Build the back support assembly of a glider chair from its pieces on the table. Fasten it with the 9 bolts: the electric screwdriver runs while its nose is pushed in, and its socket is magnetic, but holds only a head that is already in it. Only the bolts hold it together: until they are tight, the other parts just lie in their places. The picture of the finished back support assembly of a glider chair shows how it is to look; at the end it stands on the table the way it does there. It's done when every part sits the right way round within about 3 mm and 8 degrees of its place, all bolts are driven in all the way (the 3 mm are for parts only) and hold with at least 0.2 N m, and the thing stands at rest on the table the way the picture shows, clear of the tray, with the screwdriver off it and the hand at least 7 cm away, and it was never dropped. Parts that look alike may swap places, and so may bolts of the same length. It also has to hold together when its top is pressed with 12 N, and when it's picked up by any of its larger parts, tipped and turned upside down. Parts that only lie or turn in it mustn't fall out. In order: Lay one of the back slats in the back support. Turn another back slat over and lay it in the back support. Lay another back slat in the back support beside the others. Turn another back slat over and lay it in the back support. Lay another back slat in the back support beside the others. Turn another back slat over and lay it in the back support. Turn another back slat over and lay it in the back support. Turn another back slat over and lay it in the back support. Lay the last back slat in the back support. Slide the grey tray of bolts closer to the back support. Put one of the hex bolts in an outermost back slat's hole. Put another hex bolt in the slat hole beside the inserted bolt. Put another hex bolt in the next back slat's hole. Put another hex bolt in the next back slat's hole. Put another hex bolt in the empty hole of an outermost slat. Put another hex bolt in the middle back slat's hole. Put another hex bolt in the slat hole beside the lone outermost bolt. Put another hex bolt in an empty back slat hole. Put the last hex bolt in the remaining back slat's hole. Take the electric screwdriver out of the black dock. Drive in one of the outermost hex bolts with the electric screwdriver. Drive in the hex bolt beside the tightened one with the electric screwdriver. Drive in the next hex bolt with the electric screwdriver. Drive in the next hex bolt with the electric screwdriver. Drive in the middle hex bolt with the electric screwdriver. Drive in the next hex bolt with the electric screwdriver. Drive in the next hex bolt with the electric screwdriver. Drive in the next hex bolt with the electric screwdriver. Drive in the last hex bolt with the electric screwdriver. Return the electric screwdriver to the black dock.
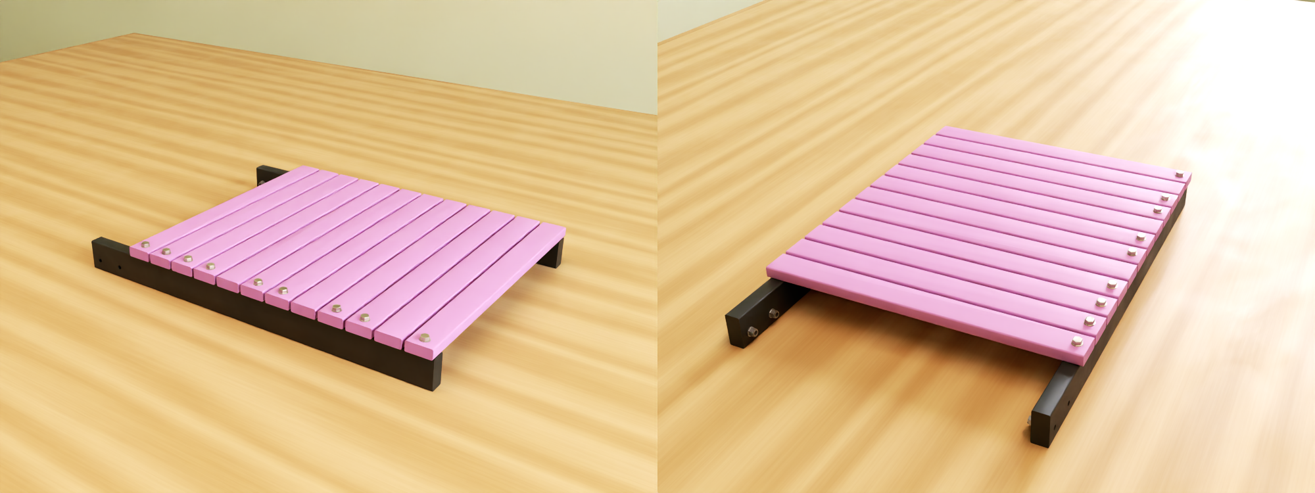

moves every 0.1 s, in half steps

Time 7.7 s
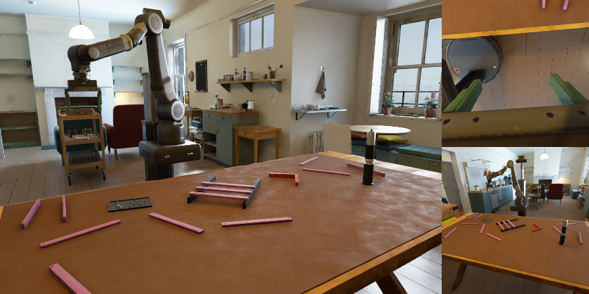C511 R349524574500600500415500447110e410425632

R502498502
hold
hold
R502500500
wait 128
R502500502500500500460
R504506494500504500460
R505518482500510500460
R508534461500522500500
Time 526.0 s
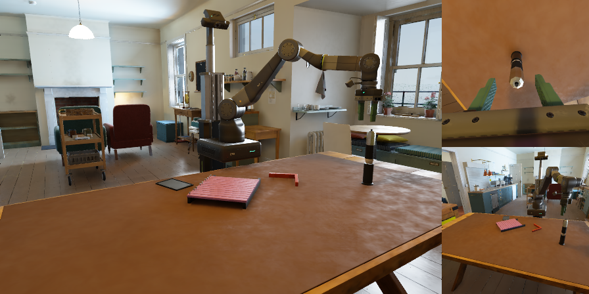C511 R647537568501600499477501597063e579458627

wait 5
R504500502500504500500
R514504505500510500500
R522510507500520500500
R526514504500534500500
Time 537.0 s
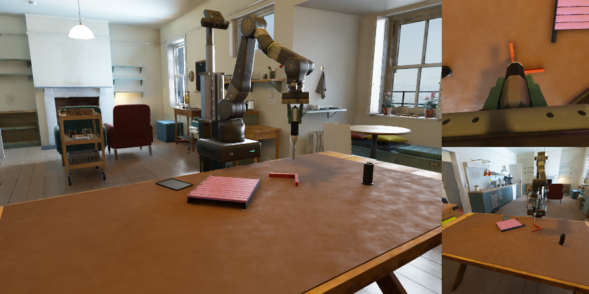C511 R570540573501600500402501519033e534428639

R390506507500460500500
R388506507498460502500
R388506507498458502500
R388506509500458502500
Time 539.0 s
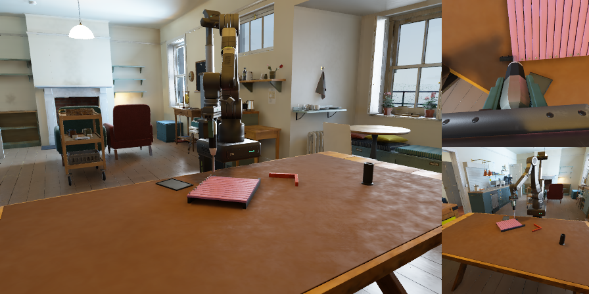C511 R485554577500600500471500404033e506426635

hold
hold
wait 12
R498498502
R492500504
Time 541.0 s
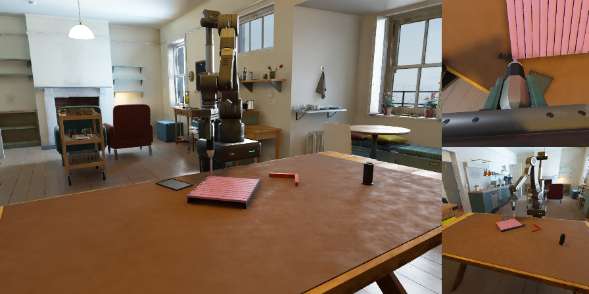C511 R482556577500600500471500404033e505427634

R498498502
R500498502
hold
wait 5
R500498502
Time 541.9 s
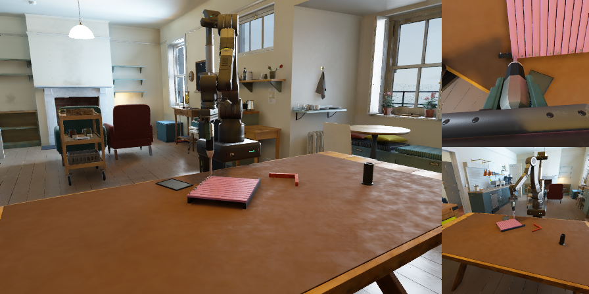C511 R482556578500600500471500404033e505427633

R500502502
R500502502
R500500502
hold
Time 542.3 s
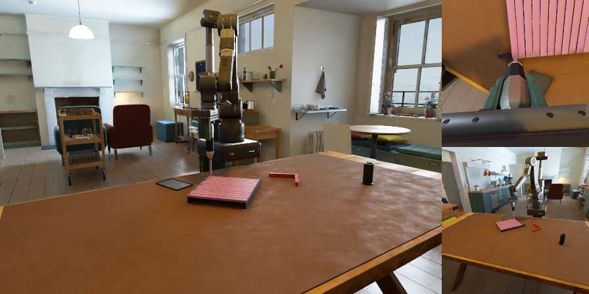C511 R482557578500600500471500404033e505427633

hold
hold
hold
hold
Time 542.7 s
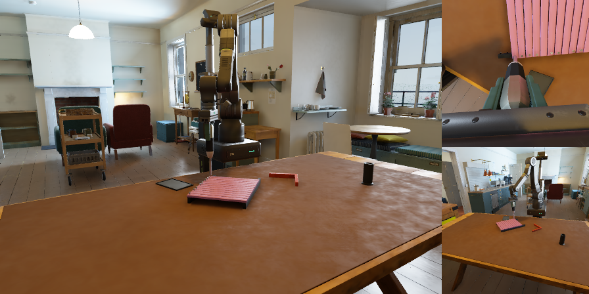C511 R482557578500600500471500404033e505427633

hold
hold
hold
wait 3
R502498502
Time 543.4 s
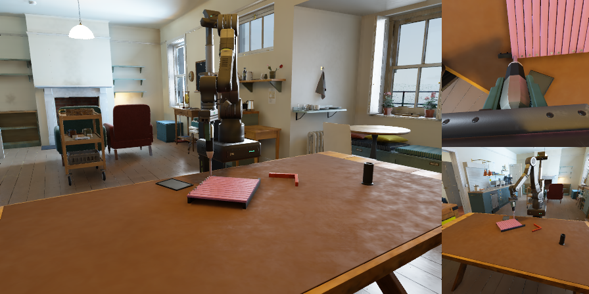C511 R482557578500600500471500404033e505427633

R502500502
R500502502
hold
R500504502
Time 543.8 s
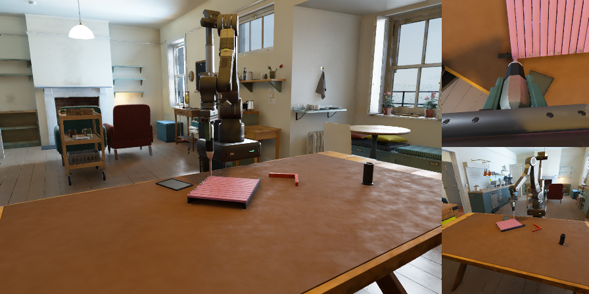C511 R482557578500600500471500404033e504427632

hold
hold
hold
hold
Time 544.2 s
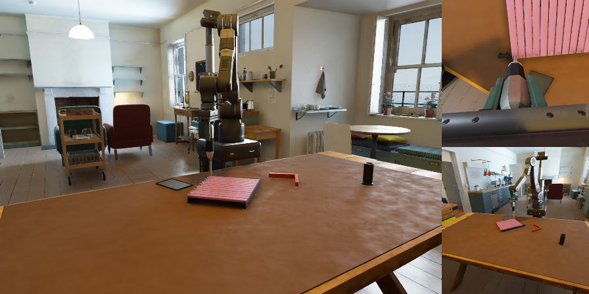C511 R482557578500600500471500404033e504427632

R502504502
hold
hold
hold
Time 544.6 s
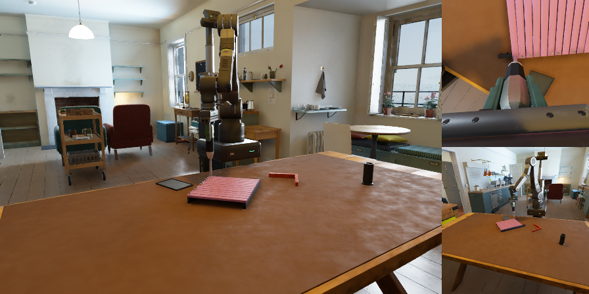C511 R482558577500600499471500404033e505427632

hold
hold
hold
R500502502
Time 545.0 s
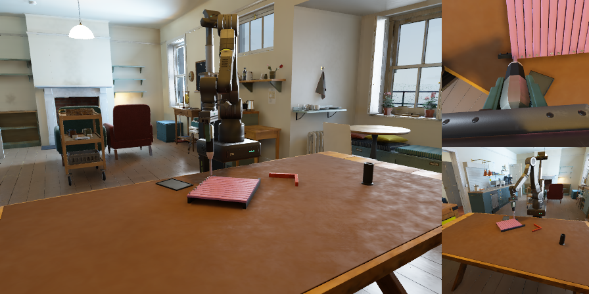C511 R482558578500600500471500404033e504427632

hold
hold
R500502502
R500504502
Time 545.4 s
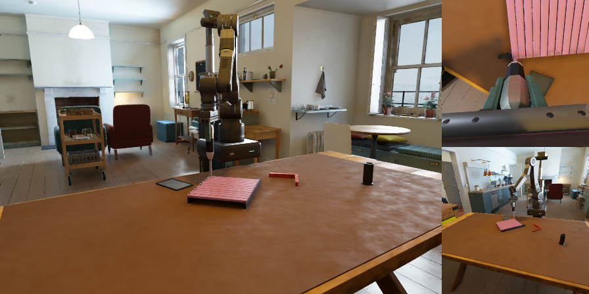C511 R482558578500600499471500404033e504428632

hold
hold
hold
hold
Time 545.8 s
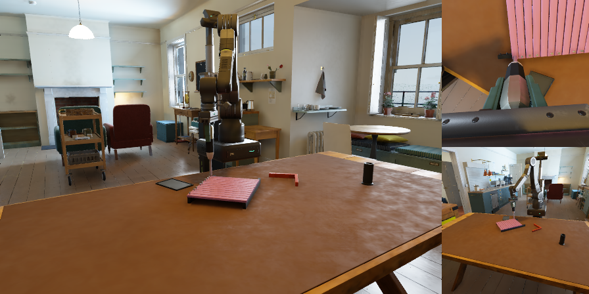C511 R482558578501600499471500404033e504428631

hold
hold
hold
hold
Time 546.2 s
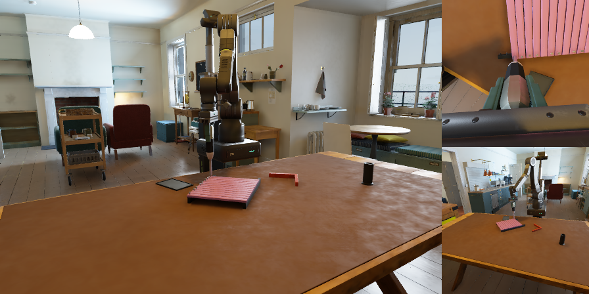C511 R482558578501600499471500404033e504428631

hold
hold
hold
hold
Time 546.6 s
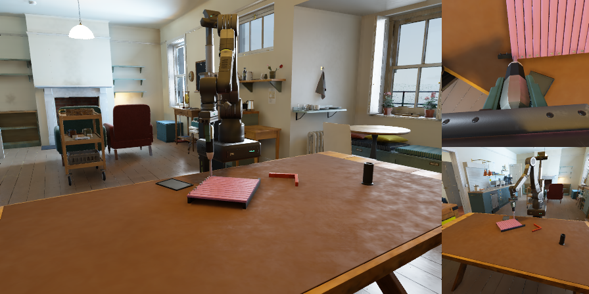C511 R482558578501600499471500404033e504428631

R500504502
hold
hold
R502504502
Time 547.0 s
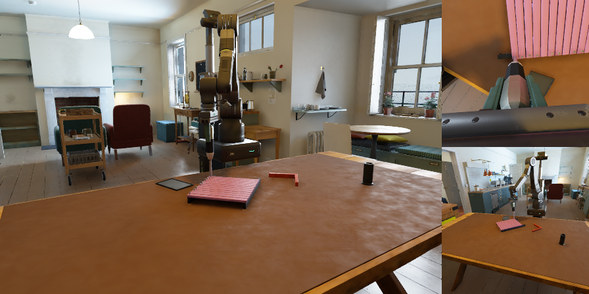C511 R482558578501600499471500404033e504428631

hold
R500504502
hold
R500504502
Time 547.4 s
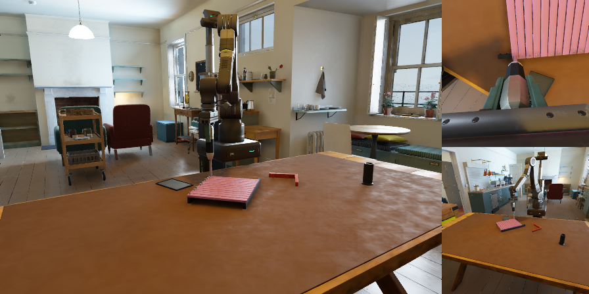C511 R482559578501600499471500404033e504428631

hold
hold
hold
R500504502
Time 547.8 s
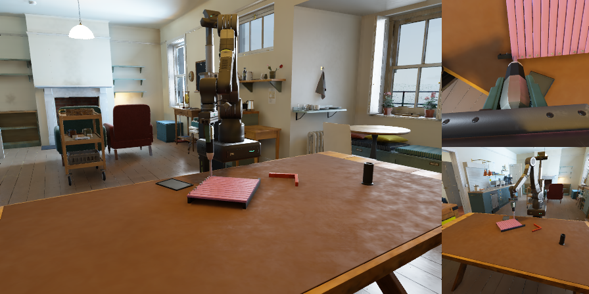C511 R482559578500600499471500404033e504428631

hold
hold
hold
hold
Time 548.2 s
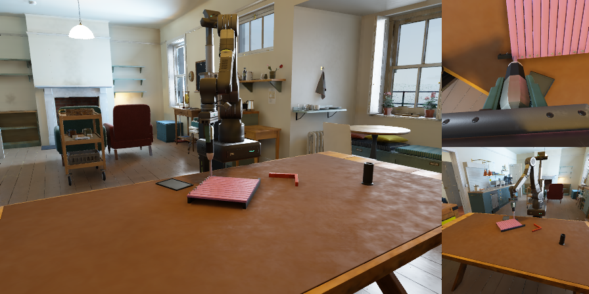C511 R482559578501600499471500404033e504428631

hold
hold
hold
hold
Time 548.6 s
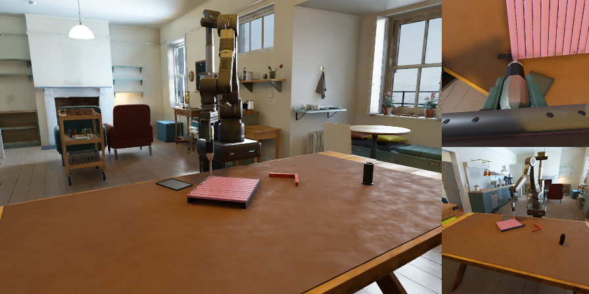C511 R482559578501600499471500404033e504428631

R500504502
R500506502
hold
hold
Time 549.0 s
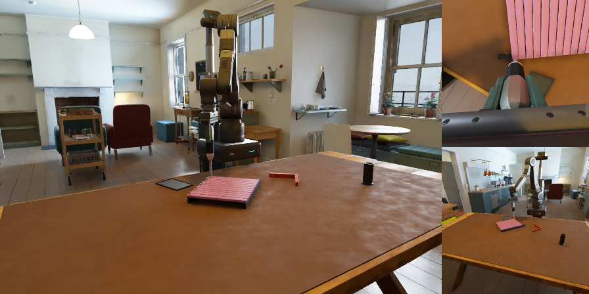C511 R482559578501600499471500404033e504428631

hold
R502506502
hold
hold
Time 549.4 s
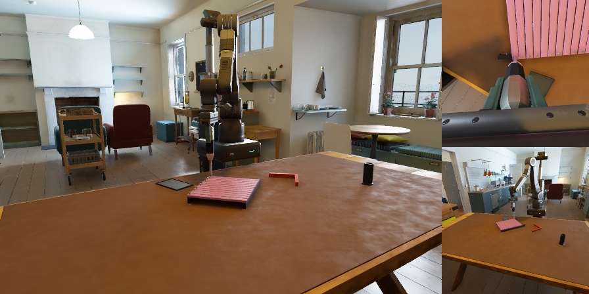C511 R482559578500600499471500404033e504428630

R500506502
hold
hold
hold
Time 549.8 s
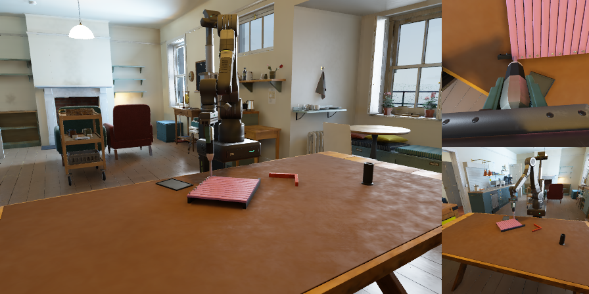C511 R482560578500600499471500404033e504428630

R500506502
hold
hold
R500506502
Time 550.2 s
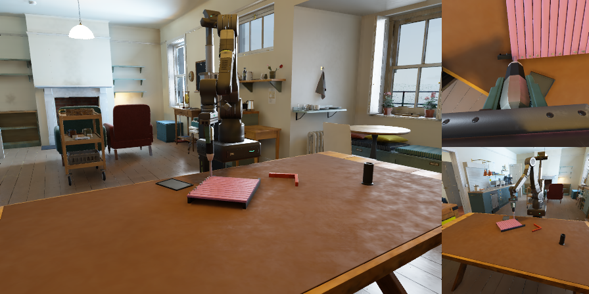C511 R482560578500600499471500404033e504428630

hold
hold
R502506502
hold
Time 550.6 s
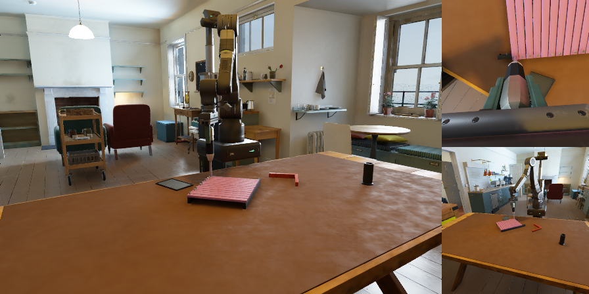C511 R482560578500600500471500404033e504428630

hold
R500506502
hold
hold
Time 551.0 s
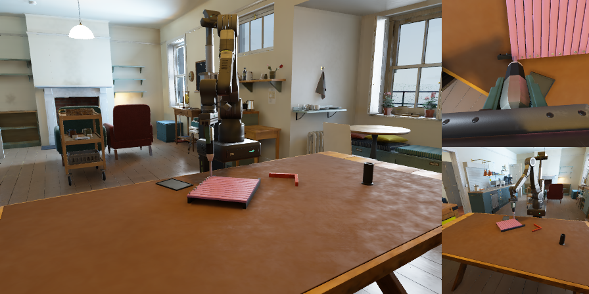C511 R482560578500600499471500404033e504428630

hold
hold
hold
R500506502
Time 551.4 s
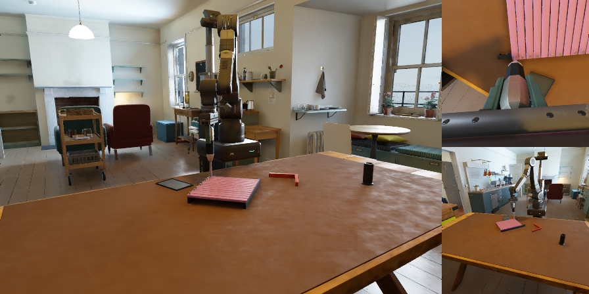C511 R482560578500600500471500404033e504428630

hold
R500508502
hold
hold
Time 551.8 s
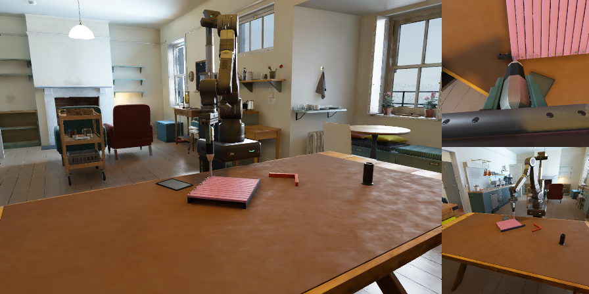C511 R482560578500600499471500404033e504428630

R500506502
hold
hold
hold
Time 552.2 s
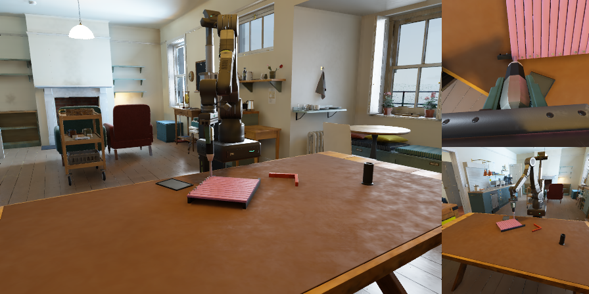C511 R482560578500600499471500404033e504428630

hold
hold
hold
hold
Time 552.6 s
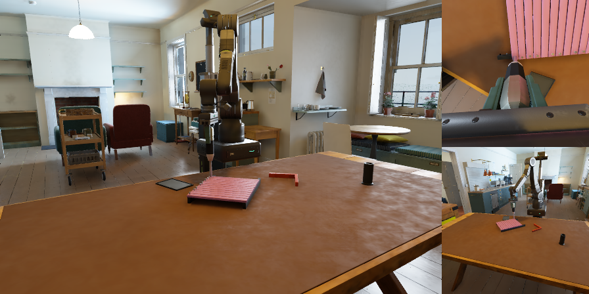C511 R482560578500600499471500404033e504428630

hold
hold
hold
hold
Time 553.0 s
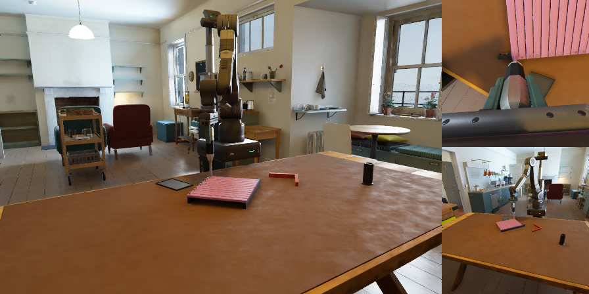C511 R482560578500600499471500404033e504428630

hold
hold
hold
hold
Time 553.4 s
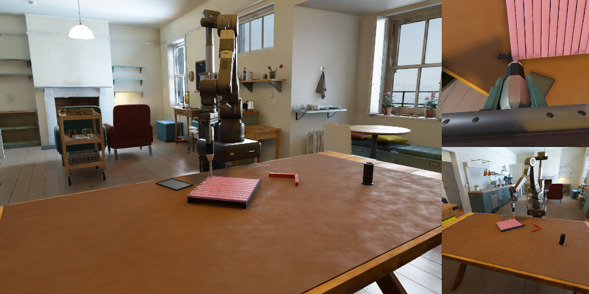C511 R482560578500600499471500404033e504428630

hold
hold
hold
hold
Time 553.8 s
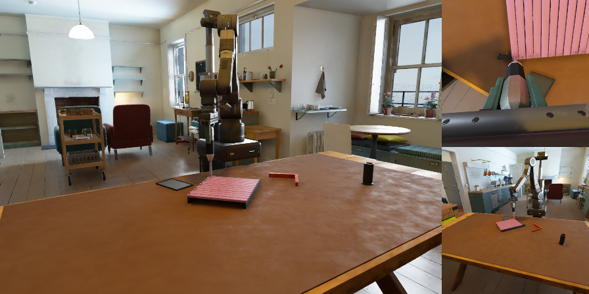C511 R482560578500600499471500404033e504428630

hold
hold
hold
hold
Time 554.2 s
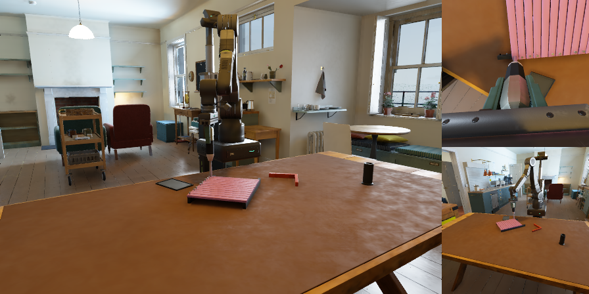C511 R482560578500600499471500404033e504428630

hold
hold
hold
hold
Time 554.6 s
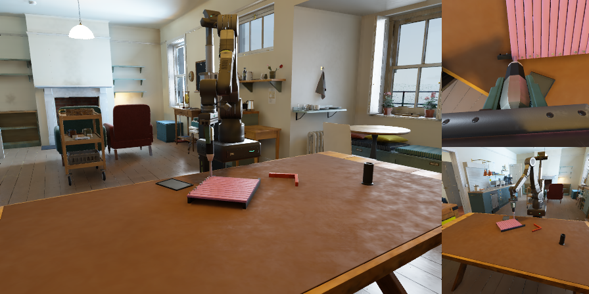C511 R482560578500600499471500404033e504428630

hold
hold
hold
hold
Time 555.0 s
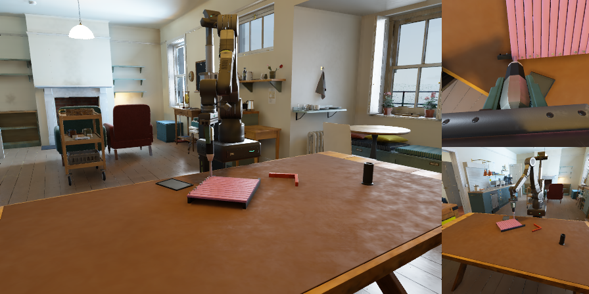C511 R482560578500600499471500404033e504428630

hold
hold
hold
hold
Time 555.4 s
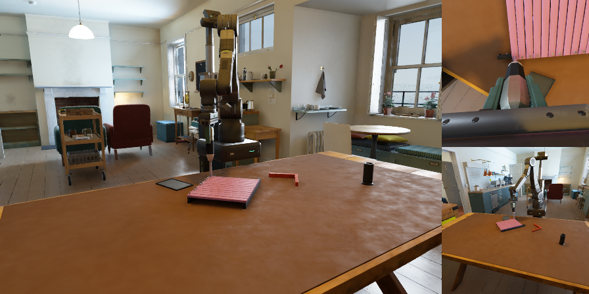C511 R482560578500600499471500404033e504428630

hold
hold
hold
hold
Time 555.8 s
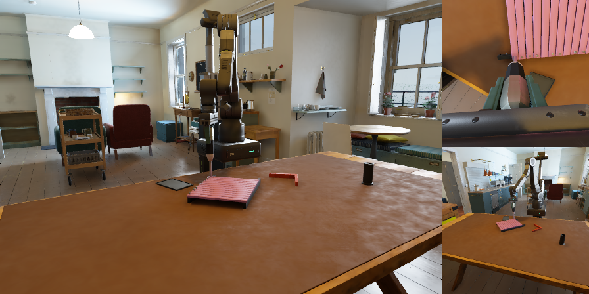C511 R482560578500600499471500404033e504428630

hold
hold
hold
hold
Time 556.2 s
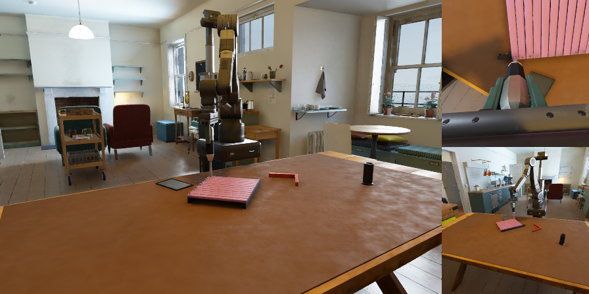C511 R482560578500600499471500404033e504428630

hold
hold
hold
hold
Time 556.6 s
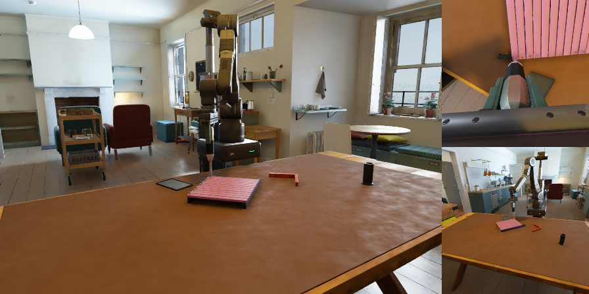C511 R482560578500600499471500404033e504428630

hold
hold
R500504496504500500500
R497496482514500497500
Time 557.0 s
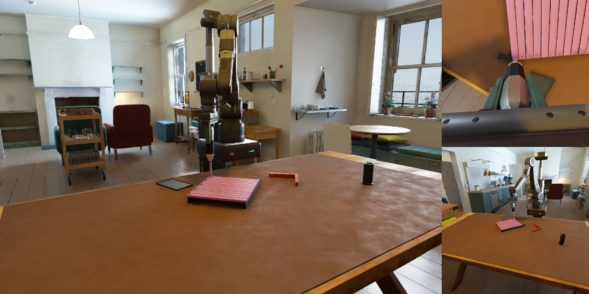C511 R482560577501600502471502404033e504428629

R494496468524500495500
R492502460528500492500
R487506459529500490500
R488508461527500490500
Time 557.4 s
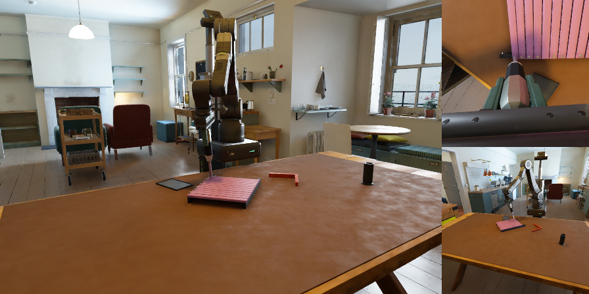C511 R479560568508597525472526407033e501435615

R490506469522500493500
R493498478514500497500
R496488492
R500478504496500502500
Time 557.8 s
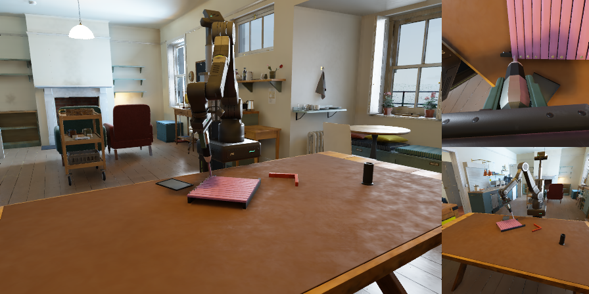C511 R478560564510594533473534410033e499441606

R505474512490500503500
R509476515486500505500
R513480517482500505500
R515482519476498507500
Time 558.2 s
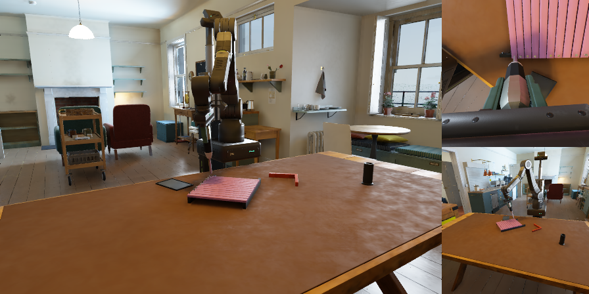C511 R480556567506597521472522407033e501435615

R517484521472498508500
R518488525472500508500
R515494523476502507500
R511498515484500505500
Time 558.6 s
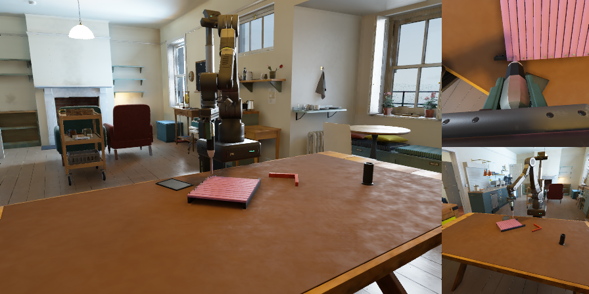C511 R483554571500600503471503404033e505429628

R507500510492500502500
R502500504496500502500
hold
hold
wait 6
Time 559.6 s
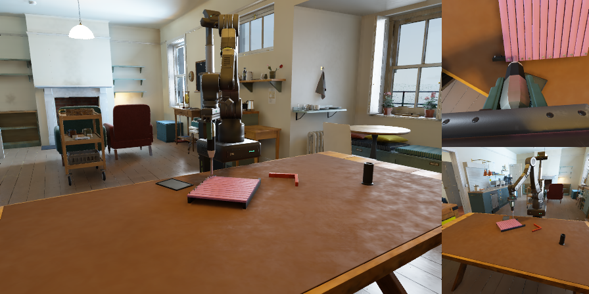C511 R484555572499600500472500404033e506428630

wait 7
R498496504
R494498506
R491502509
R488502507
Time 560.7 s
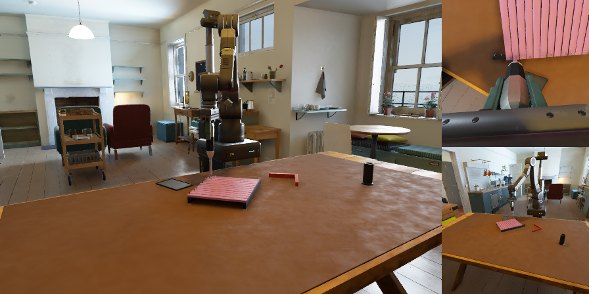C511 R482556573499600500471500404033e505428630

R490502505
R496500504
R500500504
hold
R500498502
